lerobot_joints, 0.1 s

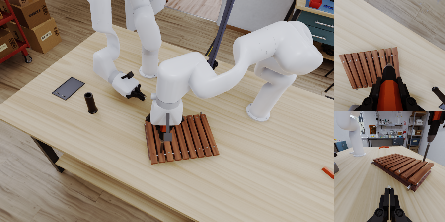R joints -57 18 26 155 60 74 -168, 321 -241 79, 10 97 -22, 99 -10 -1, 2. L joints 11 27 32 82 -13 75 -108, 542 -18 246, -1 -2 -100, 47 -88 1, 30. Camera 958 134 887, -59 -21 -78, -42 90 8
{"right_j1.pos": -57.0, "right_j2.pos": 18.5, "right_j3.pos": 25.5, "right_j4.pos": 155.1, "right_j5.pos": 59.9, "right_j6.pos": 74.3, "right_j7.pos": -168.5, "right_grip.pos": 2, "left_j1.pos": 11.4, "left_j2.pos": 27.3, "left_j3.pos": 31.9, "left_j4.pos": 81.7, "left_j5.pos": -13.0, "left_j6.pos": 74.7, "left_j7.pos": -108.2, "left_grip.pos": 34}

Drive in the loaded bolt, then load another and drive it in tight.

{"right_j1.pos": -57.0, "right_j2.pos": 18.4, "right_j3.pos": 25.6, "right_j4.pos": 155.1, "right_j5.pos": 59.9, "right_j6.pos": 74.3, "right_j7.pos": -168.5, "right_grip.pos": 0, "left_j1.pos": 11.4, "left_j2.pos": 27.3, "left_j3.pos": 31.9, "left_j4.pos": 81.7, "left_j5.pos": -13.1, "left_j6.pos": 74.7, "left_j7.pos": -108.2, "left_grip.pos": 0}
